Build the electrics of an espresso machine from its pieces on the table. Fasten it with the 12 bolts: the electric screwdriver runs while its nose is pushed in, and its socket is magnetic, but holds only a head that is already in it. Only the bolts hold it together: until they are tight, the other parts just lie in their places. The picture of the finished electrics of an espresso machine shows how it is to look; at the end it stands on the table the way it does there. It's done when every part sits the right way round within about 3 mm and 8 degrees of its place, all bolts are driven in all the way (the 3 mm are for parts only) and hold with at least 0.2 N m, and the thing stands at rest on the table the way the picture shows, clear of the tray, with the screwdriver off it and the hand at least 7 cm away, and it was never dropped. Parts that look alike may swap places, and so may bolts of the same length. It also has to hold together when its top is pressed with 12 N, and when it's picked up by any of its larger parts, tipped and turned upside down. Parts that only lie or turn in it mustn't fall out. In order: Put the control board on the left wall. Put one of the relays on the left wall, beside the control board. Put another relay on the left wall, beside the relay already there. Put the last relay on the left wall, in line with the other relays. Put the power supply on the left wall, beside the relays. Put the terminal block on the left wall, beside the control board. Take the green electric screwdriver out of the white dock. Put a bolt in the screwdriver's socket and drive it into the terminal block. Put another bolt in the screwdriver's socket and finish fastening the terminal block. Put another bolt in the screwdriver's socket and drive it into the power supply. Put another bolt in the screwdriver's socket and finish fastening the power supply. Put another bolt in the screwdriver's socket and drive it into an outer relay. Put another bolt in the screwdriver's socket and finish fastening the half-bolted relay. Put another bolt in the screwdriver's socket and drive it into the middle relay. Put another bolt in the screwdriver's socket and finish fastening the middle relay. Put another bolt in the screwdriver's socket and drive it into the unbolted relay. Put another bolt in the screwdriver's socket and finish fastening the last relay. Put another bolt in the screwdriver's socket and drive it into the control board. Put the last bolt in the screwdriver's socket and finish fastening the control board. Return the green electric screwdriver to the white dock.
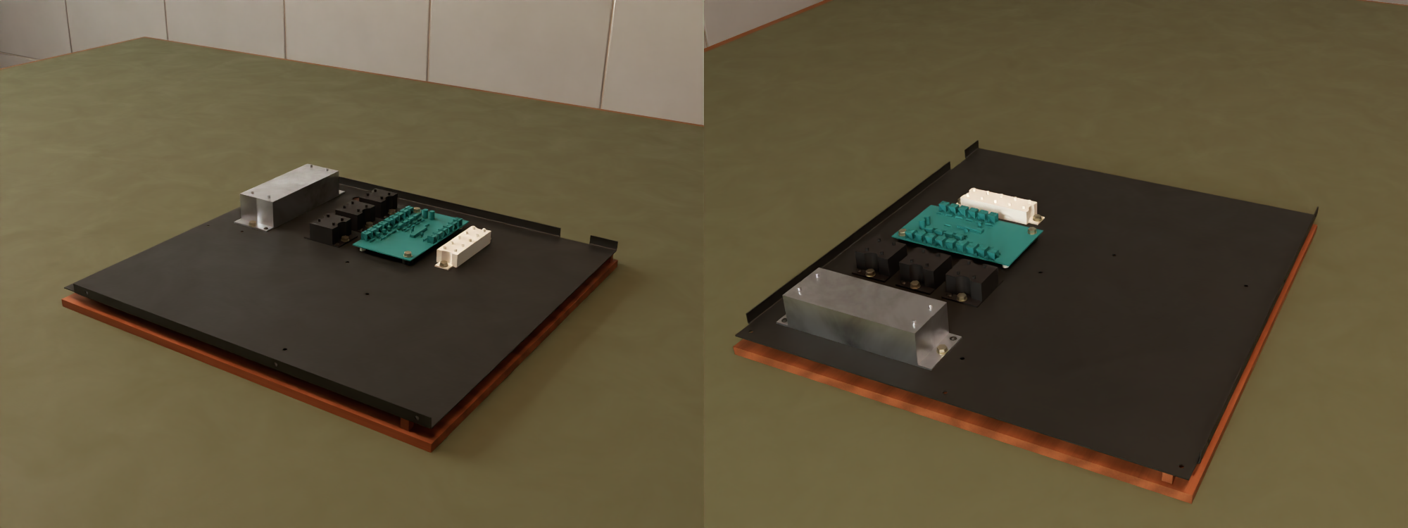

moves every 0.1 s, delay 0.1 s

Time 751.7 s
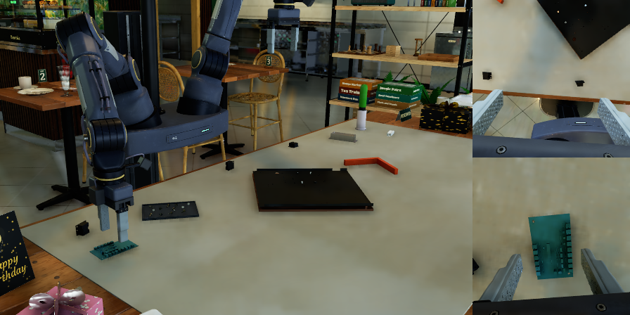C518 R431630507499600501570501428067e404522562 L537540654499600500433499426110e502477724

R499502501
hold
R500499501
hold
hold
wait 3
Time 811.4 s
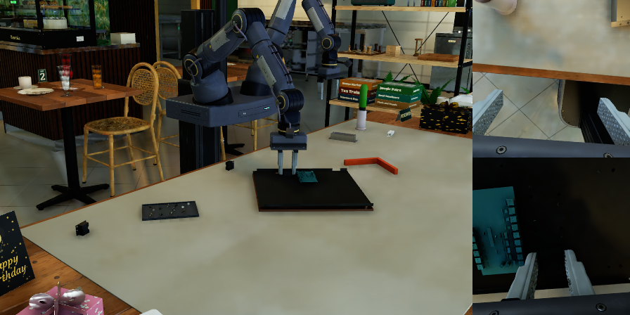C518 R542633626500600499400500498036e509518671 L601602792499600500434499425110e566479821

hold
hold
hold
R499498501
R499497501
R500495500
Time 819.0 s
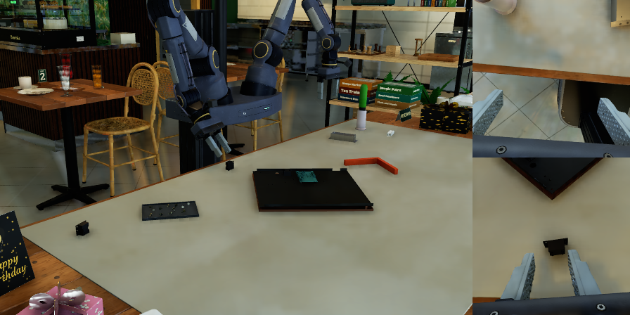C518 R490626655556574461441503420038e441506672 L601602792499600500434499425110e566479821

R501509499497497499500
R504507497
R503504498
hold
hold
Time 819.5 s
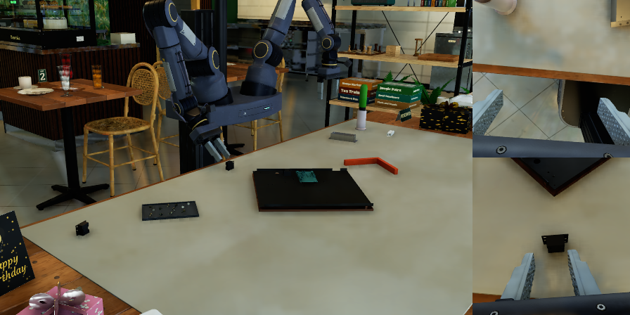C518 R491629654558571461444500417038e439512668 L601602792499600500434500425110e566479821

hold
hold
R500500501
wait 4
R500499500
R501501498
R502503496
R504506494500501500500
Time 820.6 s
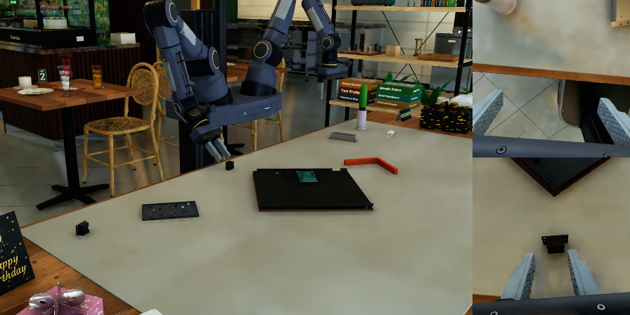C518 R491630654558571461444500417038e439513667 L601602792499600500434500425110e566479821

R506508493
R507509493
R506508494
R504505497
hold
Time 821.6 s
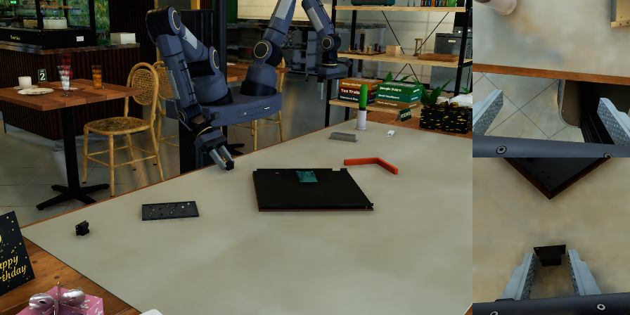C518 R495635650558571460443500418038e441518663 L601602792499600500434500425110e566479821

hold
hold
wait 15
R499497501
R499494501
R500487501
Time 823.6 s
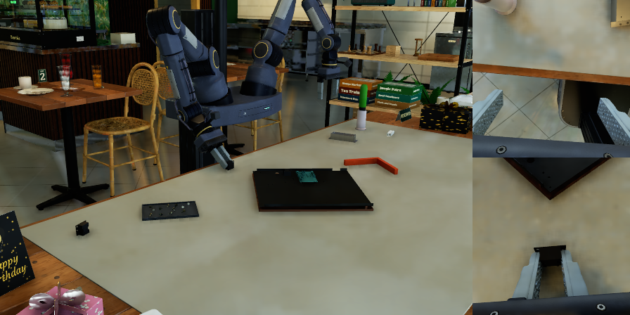C518 R495634650558571460443500418022e441517664 L601602792499600500434500425110e566479821

R500480500
R500472500
R500468501
R500472501
R499480501
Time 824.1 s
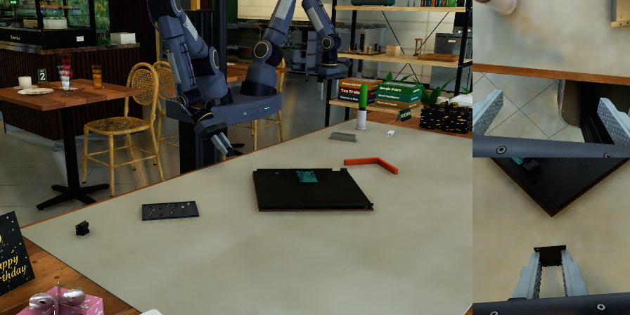C518 R495621650558571460443500418022e442506671 L601602792499600500434500425110e566479821

R499489501
R500495500
hold
hold
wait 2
B503496500
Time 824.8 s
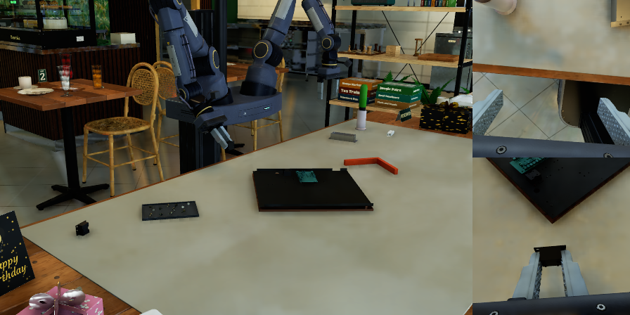C518 R495617649558571460443500418022e441500676 L601602792499600500434500425110e566479821

B508488500
B515479500
R499501499 B522469500
B527462500
B531456501
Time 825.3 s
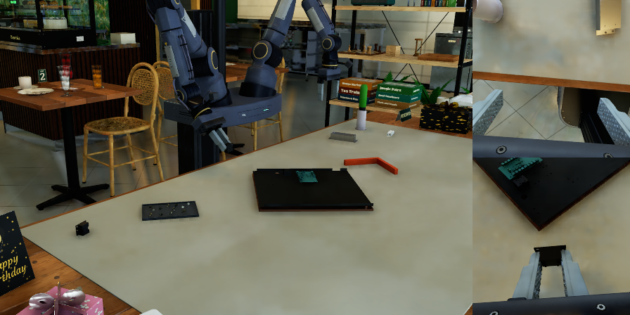C518 R494617640558571460443500418022e440500666 L600602782499600500434499425110e565479810

B534452501
B536448500
B538446500
B538446501
B537447501
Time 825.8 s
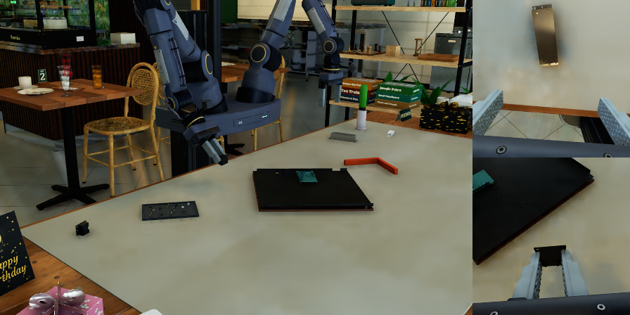C518 R489617603558571460443500418022e436500626 L595602746499600500434499425110e560479771

B534451500
B532455500
B526462500
B521470500
B516478500
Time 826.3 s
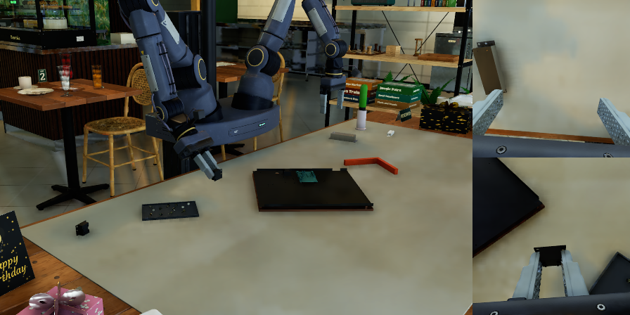C518 R486618576558571460443500418022e433500603 L592602718499600500434500425110e557479748

B509488500
hold
hold
hold
hold
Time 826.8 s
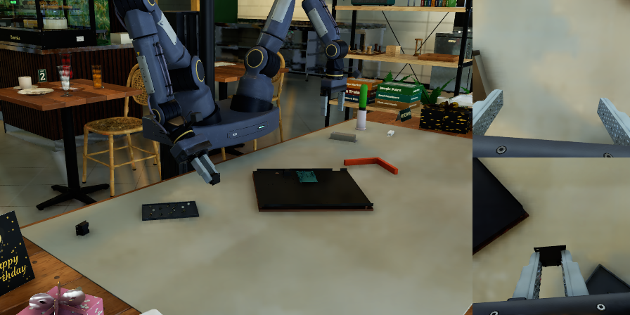C518 R485617569558571460443500418022e432500595 L591602711499600500434500425110e556479740

hold
hold
hold
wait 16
R503500503503501500500
R507500507507502501500
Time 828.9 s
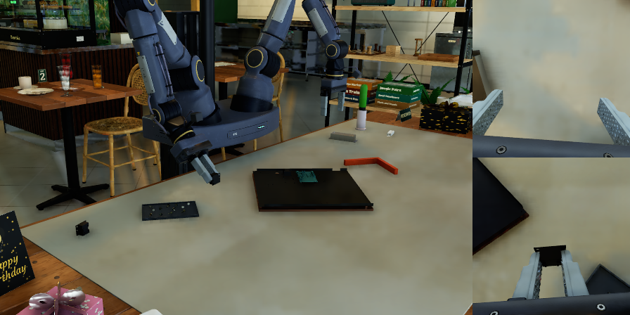C518 R485617569558571460443500418022e432500595 L591602711499600500434500425110e556479740

R515500513513503502500
R523501520520504503500
R529502525525506504500
R532502528528507506500
R532502528529508507500
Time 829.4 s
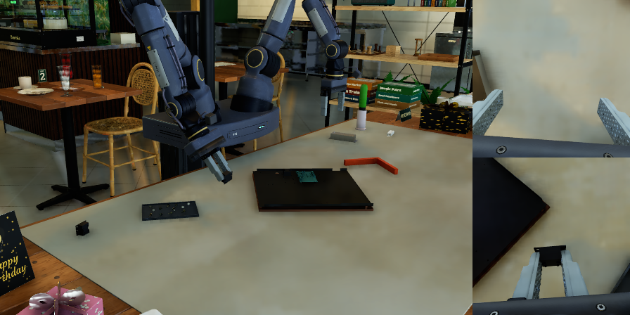C518 R495618577553582479437521425022e435498596 L591602711499600500434500425110e556479740

R532501528529509509500
R533500530528510511500
R534499532527510513500
R534499532527509514500
R533499531526509515500
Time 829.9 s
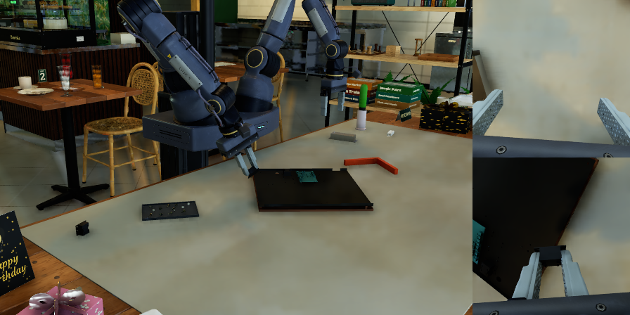C518 R514619592536592518420540456022e439508586 L591602711499600500434500425110e556479740

R532498530524509517500
R532497529523509519500e545527482
R532498528522509521500
R531498527521508521500
R526502524517506518500
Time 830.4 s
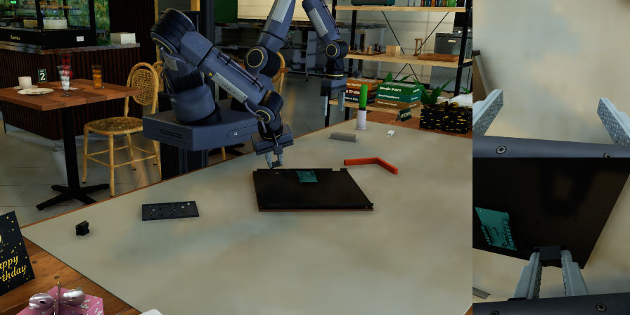C518 R532618607512583554403522487022e462522576 L591602711499600500434500425110e556479740

R520507519513504514500
R513512513509503509500
R505516506504502505500
R501516503
R500513501
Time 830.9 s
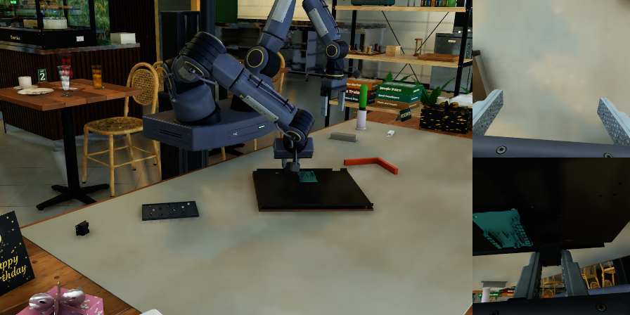C518 R542624616498570571400500497022e480536574 L591602711499600500434500425110e556479740

R499510500
R499506499
R499503500
hold
hold
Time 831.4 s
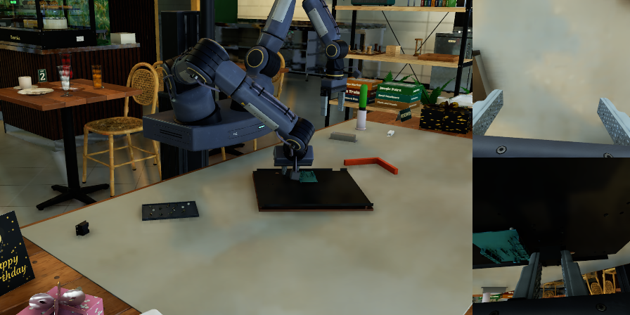C518 R542628616498570571400500497022e481538574 L591602711499600500434499425110e556479740

hold
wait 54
R500500502e499505499
R500500504501500500500
R499501505
R499501504
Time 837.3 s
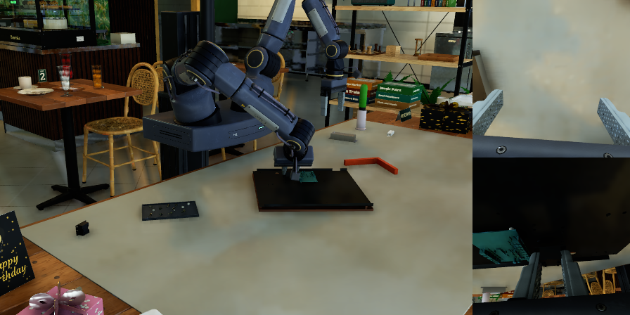C518 R542628617498570572400500497022e481539573 L591602711499600500434499425110e556480740

R499501503500500501500
hold
hold
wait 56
R499501501
R499502501
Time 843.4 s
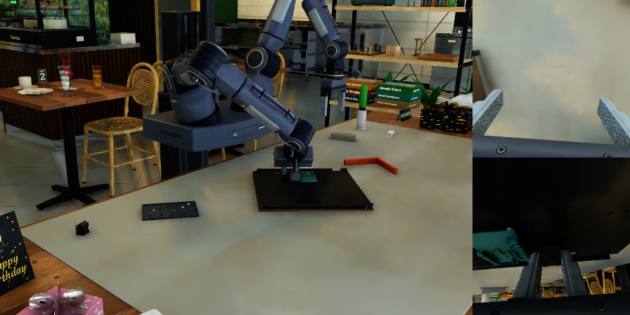C518 R542629618497570572400499497022e481540573 L591602711499600500434499425110e556480740

R499502501
R499502501500501499500
R499503501
hold
R499502500
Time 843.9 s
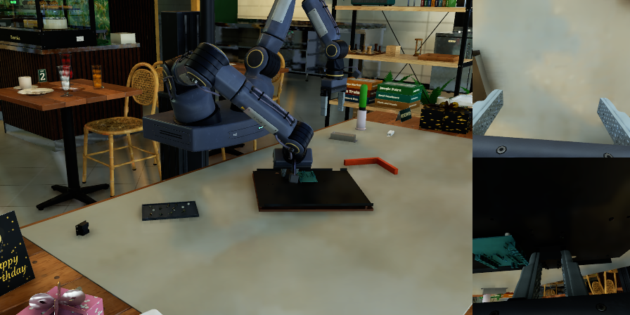C518 R542630618498570572400500498022e481541573 L591602711499600500434499425110e556480740

R499502500
R500502501
hold
hold
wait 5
R499500501501500500514
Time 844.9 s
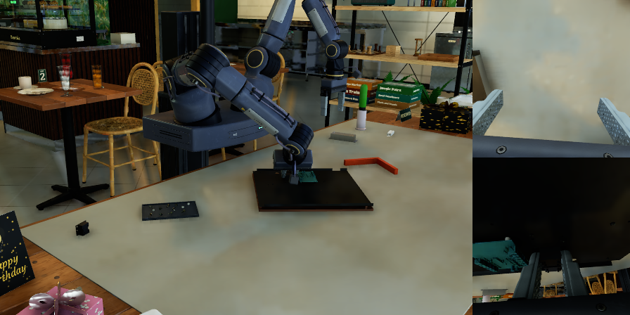C518 R542631618498570572400500498022e481541573 L591602711499600500434500425110e556480740

R499500501501500500508
R500500501500500500500
hold
hold
hold
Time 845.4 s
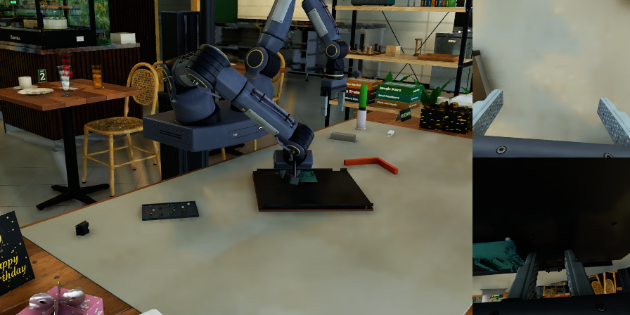C518 R542632618498569572400500498030e481542573 L591602711499600500434499425110e556480740

hold
R499499500
R499497500
R499494500
R499491501
R499488501
R499486500
R499488500
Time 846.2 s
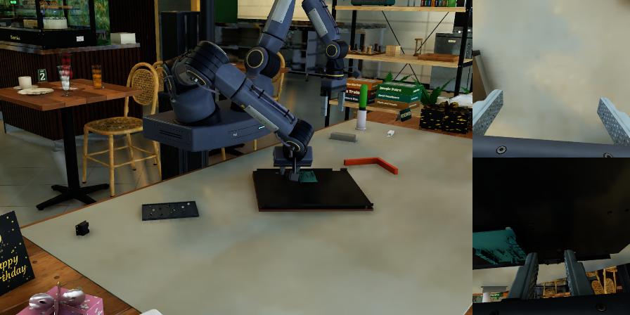C518 R542628618498569572400500498030e481539573 L591602711499600500434499425110e556480740

R499491501
R500494501
hold
hold
R499500500
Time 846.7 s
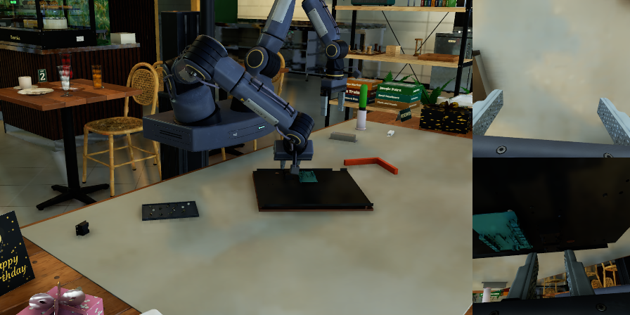C518 R542624618498569572400500498030e480536574 L591602711499600500434499425110e556480740

hold
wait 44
R498499499500499500508
R493499496
R486500490499497499500
R476500483498494499500
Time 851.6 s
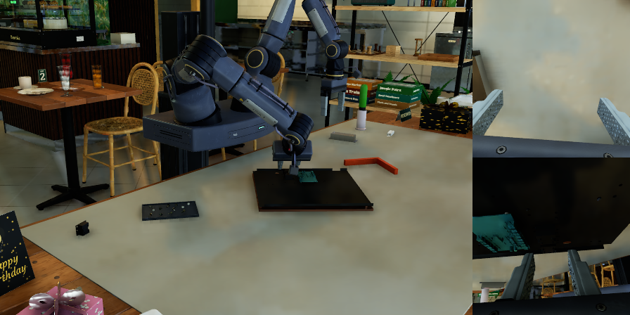C518 R540624617497569572400500496038e479536574 L591602711499600500434499425110e556480740

R469500477498492500500e482496497
R464500473498491499500
R460500469498490499500
R458500468497489500500
R458500469498489500500e481495499
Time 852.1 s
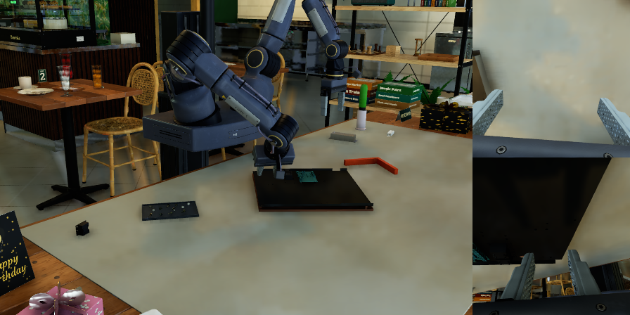C518 R522624602487572568402501480038e469533573 L591602711499600500434499425110e556480740

R459500469498490500500
R459500468498490500500
R459500468498489500500e483498500
R459499468499489500500
R460499469499489500500
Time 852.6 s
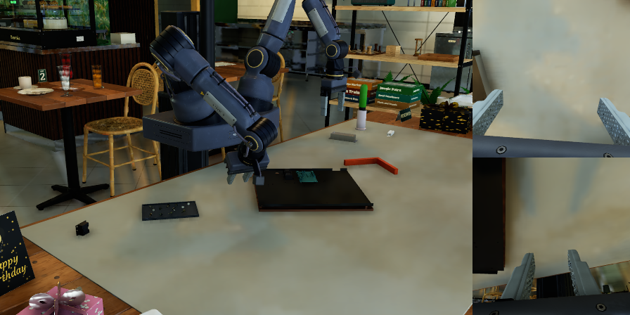C518 R499624585475574562408501461038e459530572 L591602711499600500434499425110e556479740

R459500469499489500500
R459500469499490500500
R460499469499490501500e487502500
R460499469499489501500
R460500469499489501500
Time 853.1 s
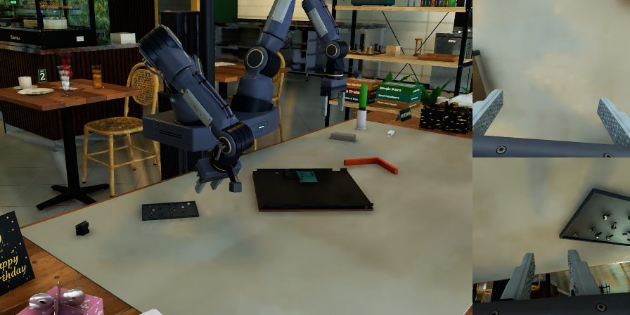C518 R477624568463575555417500444038e452530573 L591602711499600500434500425110e556479740

R460500468500489501500
R460499468500489501500
R459499468500489501500e490507499
R460500469500489501500
R460501469500490501500
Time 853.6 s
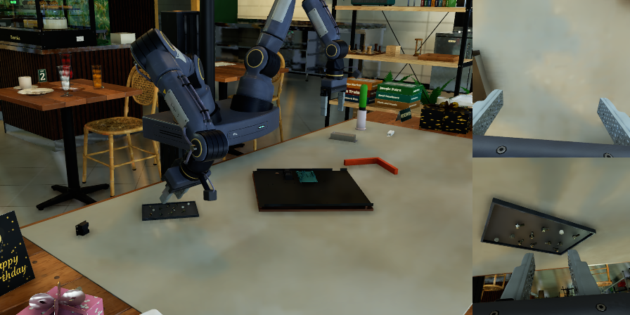C518 R455624550452574547430500429038e447532573 L591602711499600500434500425110e556479740

R461500468500490501500
R461499469500490502500
R459499469501489502500
R461499469501489502500e495515497
R461500470501489502500 Le500501500
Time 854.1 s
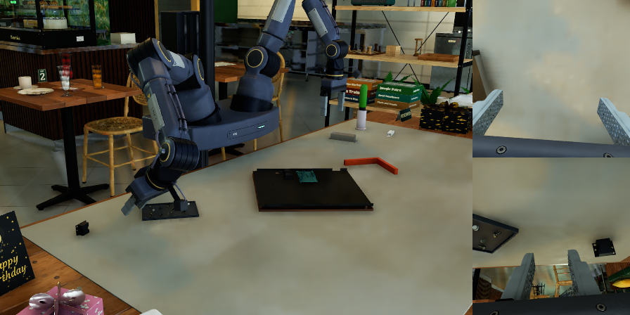C518 R432624531441572537446500416038e444540571 L591602711499600500434500425110e557479740

R464502475500491501500
R468505482500493501500
R474507490500495501500
R481510497500497501500
R488508501
